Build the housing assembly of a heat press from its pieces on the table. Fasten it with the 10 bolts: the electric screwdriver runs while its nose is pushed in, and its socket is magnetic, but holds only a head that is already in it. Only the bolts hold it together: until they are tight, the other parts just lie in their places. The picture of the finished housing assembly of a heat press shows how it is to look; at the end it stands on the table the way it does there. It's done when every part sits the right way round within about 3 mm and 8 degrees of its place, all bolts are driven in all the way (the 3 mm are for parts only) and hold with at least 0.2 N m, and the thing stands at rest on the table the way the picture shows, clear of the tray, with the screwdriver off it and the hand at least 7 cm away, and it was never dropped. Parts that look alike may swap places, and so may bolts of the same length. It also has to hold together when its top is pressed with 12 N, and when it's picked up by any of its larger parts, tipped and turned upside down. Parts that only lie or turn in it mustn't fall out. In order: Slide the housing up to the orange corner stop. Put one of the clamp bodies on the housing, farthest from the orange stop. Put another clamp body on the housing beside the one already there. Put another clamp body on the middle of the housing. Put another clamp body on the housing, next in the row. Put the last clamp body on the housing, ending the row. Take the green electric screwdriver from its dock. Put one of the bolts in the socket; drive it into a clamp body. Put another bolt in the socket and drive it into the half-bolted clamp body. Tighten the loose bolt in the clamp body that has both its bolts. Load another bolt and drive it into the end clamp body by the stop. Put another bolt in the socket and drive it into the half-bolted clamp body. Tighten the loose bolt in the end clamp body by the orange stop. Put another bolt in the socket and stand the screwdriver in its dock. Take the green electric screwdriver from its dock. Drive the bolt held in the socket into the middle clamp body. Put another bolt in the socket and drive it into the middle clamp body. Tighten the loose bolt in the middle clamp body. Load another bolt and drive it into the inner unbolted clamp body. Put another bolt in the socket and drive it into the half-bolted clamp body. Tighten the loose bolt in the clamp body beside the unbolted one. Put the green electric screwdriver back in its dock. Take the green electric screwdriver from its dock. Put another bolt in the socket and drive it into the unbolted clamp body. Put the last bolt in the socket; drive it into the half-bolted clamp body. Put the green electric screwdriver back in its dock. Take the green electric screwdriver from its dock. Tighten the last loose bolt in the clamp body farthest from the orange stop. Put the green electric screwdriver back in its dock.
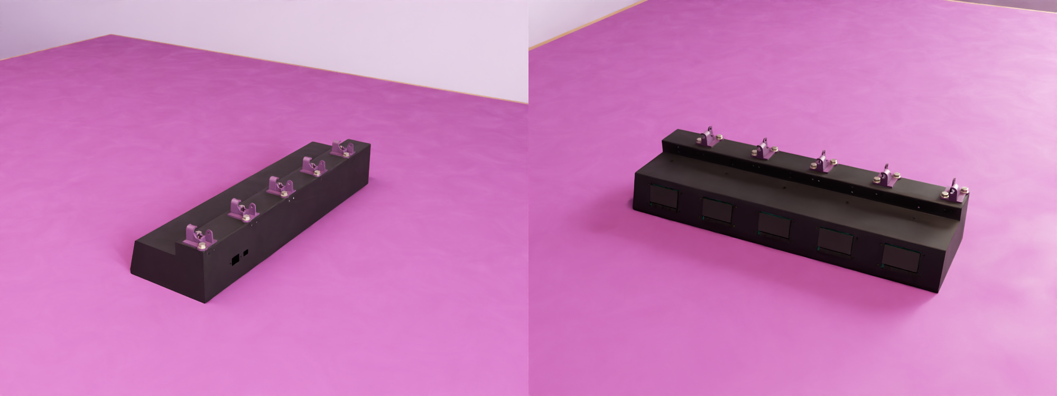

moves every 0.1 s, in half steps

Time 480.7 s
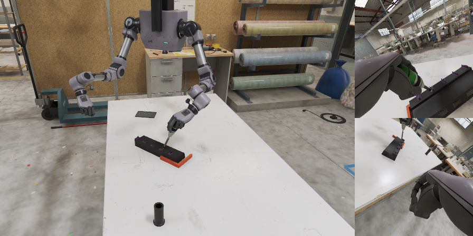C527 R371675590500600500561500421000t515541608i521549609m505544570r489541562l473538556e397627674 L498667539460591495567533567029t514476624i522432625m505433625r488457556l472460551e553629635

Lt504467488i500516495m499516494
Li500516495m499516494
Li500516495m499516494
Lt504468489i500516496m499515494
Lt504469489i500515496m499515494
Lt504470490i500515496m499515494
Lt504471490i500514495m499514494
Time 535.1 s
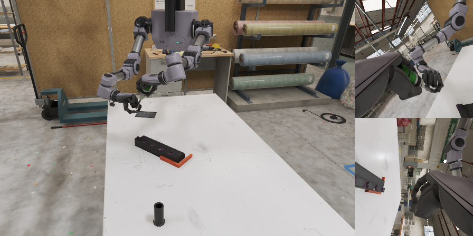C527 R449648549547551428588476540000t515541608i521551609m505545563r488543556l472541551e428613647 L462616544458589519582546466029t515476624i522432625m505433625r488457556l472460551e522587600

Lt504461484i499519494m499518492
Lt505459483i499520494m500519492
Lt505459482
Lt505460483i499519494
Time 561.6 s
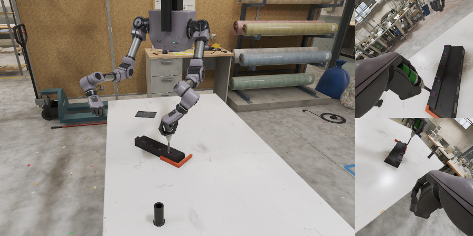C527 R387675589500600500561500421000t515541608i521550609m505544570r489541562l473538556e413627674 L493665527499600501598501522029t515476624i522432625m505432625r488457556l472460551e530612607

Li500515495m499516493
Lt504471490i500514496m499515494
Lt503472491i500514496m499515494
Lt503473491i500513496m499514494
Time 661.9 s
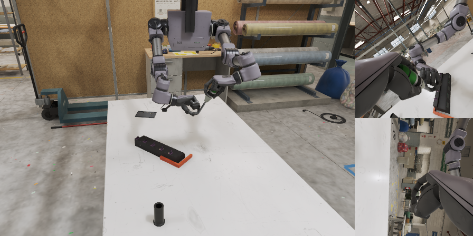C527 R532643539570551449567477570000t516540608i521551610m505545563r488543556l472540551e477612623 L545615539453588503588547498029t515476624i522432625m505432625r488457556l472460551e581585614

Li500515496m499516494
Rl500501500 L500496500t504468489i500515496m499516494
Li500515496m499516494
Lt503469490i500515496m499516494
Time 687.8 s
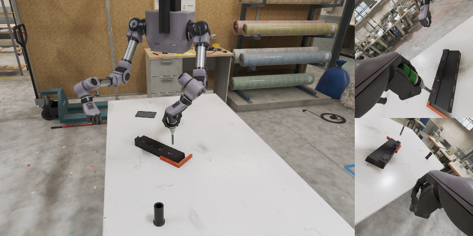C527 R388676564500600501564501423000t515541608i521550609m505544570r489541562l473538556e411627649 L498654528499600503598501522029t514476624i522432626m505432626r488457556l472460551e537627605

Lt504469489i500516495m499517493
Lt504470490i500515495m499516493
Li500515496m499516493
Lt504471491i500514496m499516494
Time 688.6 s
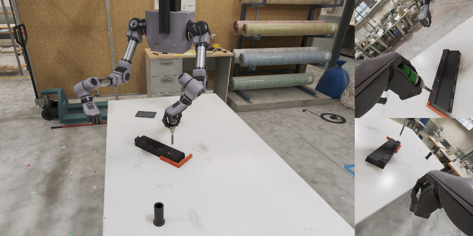C527 R388676564500600501564501423000t515541608i521550609m505544570r489541562l473538556e411627649 L498654528499600503598501522029t515476624i522432625m505432626r488457556l472460551e537627605

Lt503469489i500515495m499516493
Lt503467488i500516495m499517493
Li500516495m499517493
Lt504466487i500517495m499518492
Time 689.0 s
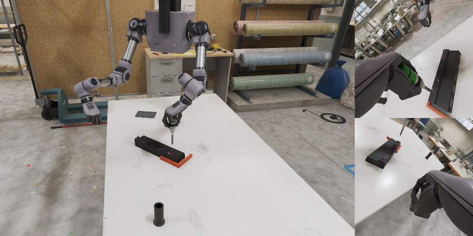C527 R388676564500600501564501423000t515541608i521550609m505544570r489541562l473538556e411627649 L498654528499600503598501522029t514476624i522432625m505432625r488457556l472460551e537627605

L500506500i500516495m499518492
L500514500499500501500t504467488i500516496m499517493
L501526501t504468488i500516495m499517493
L503536503499500501500i500516495m499517493
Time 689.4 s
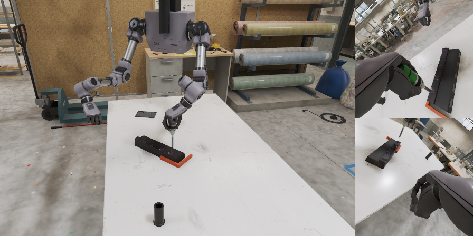C527 R388676564500600501564501423000t515541608i521550609m505544570r489541562l473538556e411627649 L498658528498600502598502522029t514476624i522432625m505432625r488457556l472460551e537628606

L501536501t504469489i500515495m499516493
L499530499497500500500t504470490i500515496
L499520499i500515496m499516494
L500508500499500501500t504469489i500515496m499516493
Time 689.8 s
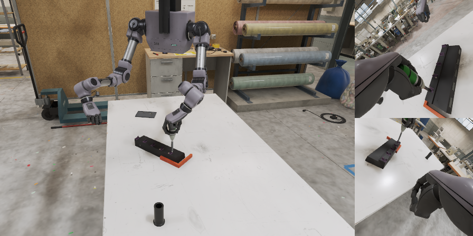C527 R388676564500600501564501423000t515541608i521550609m505544570r489541562l473538556e411627649 L498664528497600501598502522029t515476624i522432625m505432626r488457556l472460551e537629608

Li500515495m499516493
L501498499t503470490i500515496m499516494
Li500515496m499516494
Li500515496m499516494
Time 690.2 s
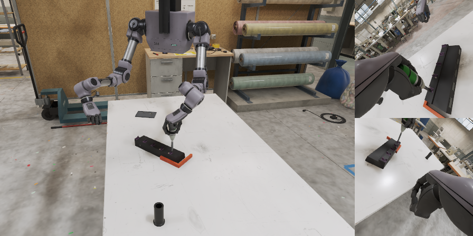C527 R388676564500600501564501423000t515541608i521550609m505544570r489541562l473538556e411627649 L498665528497600501598503522029t515476624i522432626m505432626r488457556l472460551e538629608

Li500515496m499516494
Lt503471490i500514496m499516493
Li500514496m499515493
Li500514496m499515494
Lt504469489i500515495m499516493
Lt504467488i500517495m499517493
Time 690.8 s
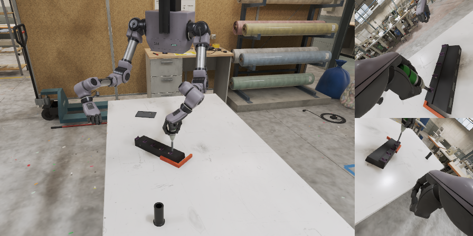C527 R388676564500600501564501423000t515541608i521550609m505544570r489541562l473538556e411627649 L498664528497600501598503522029t515476624i522432625m505432625r488457556l472460551e538629608

Li500517495m499518492
Lt504465487i500517495m499518492
Lt504466487i500517495m499518492
Lt504467488i500516496m499517493
Li500516495m499517493
Lt503468488i500516495m499517493
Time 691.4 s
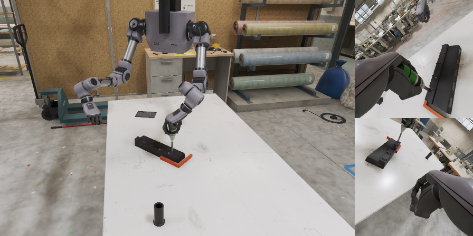C527 R388676564500600501564501423000t515541608i521550609m505544570r489541562l473538556e411627649 L498664528497600501598503522029t515476624i522432626m505432625r488457556l472460551e538629608

Lt503469489i500516495m499516493
Li500515496m499516493
Li500515496m499516493
Li500515496m499516493
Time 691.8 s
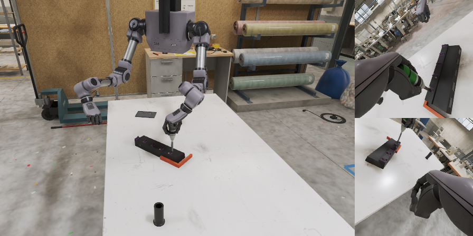C527 R388676564500600501564501423000t515541608i521550609m505544570r489541562l473538556e411627649 L498664528497600501598503522029t515476624i522432626m505432625r488457556l472460551e538629608

Li500515495m499516493
Lt504470490i500515496m499516494
Li500515496m499516494
Lt504469489i500515496m499516493
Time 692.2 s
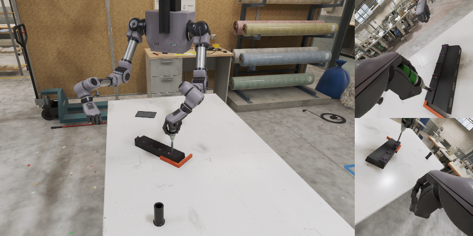C527 R388676564500600501564501423000t515541608i521550609m505544570r489541562l473538556e411627649 L498664528497600501598503522029t515476624i522432626m505432626r488457556l472460551e538629608

Lt503470489i500515495m499516493
Lt503470490i500515496m499516494
Lt503469489i500516495m499516493
Lt503466487i500516495m499517492
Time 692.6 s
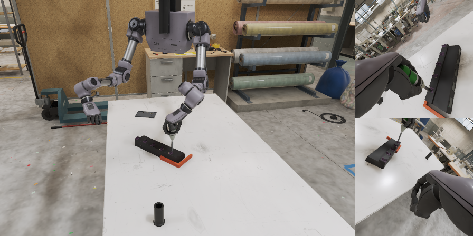C527 R388676564500600501564501423000t515541608i521550609m505544570r489541562l473538556e411627649 L498664528497600501598503522029t515476624i522432625m505432625r488457556l472460551e538629608

Lt503467488i500516495m499517493
Lt504468488i500516495m499517493
Li500516495m499517493
Lt504468489i500515496m499517493
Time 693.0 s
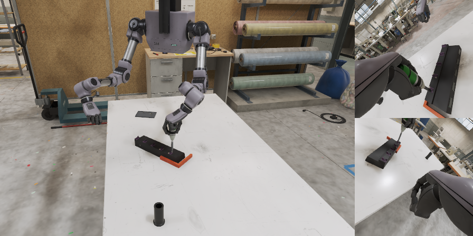C527 R388676564500600501564501423000t515541608i521550609m505544570r489541562l473538556e411627649 L498664528497600501598503522029t515476624i522432625m505432625r488457556l472460551e538629608

Li500515496m499516493
Li500515496
Lt504469489i500515495m499516493
Lt503470490i500515496m499516494
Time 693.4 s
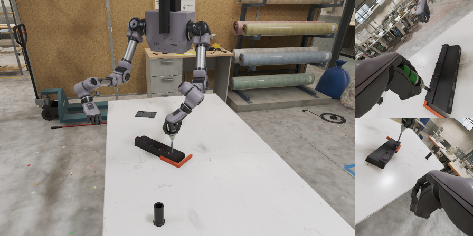C527 R388676564500600501564501423000t515541608i521550609m505544570r489541562l473538556e411627649 L498664528497600501598503522029t515476624i522432625m505432625r488457556l472460551e538629608

Li500514496m499515494
Li500514496m499515494
Li500514496m499515494
Lt504471490i500514496m499515494
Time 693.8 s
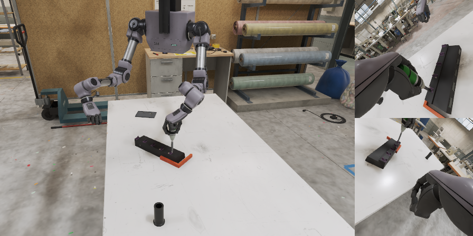C527 R388676564500600501564501423000t515541608i521550609m505544570r489541562l473538556e411627649 L498664528497600501598503522029t514476624i522432625m505432625r488457556l472460551e538629608

Li500514496m499515494
Li500514496m499515494
Lt503468488i500516495m499517493
Lt503466487i500517495
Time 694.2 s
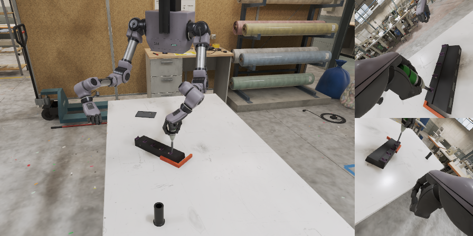C527 R388676564500600501564501423000t515541608i521550609m505544570r489541562l473538556e411627649 L498664528497600501598503522029t515476624i522432625m505432625r488457556l472460551e538629608

Li500517495m499518492
Li500516495
Lt504467488i500516495m499517493
Lt504468489i500516496m499517493
Lt504469489i500515496m499517493
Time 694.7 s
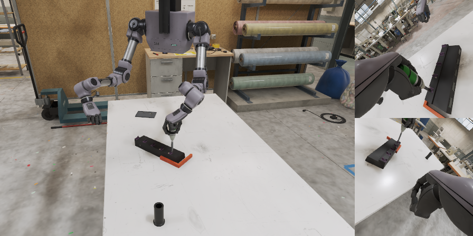C527 R388676564500600501564501423000t515541608i521550609m505544570r489541562l473538556e411627649 L498664528497600501598503522029t514476624i522432626m505432625r488457556l472460551e538629608

Li500515496m499516493
Lt504470490i500514496m499516494
Lt504472491i500514496m499515494
Li500514496m499515494
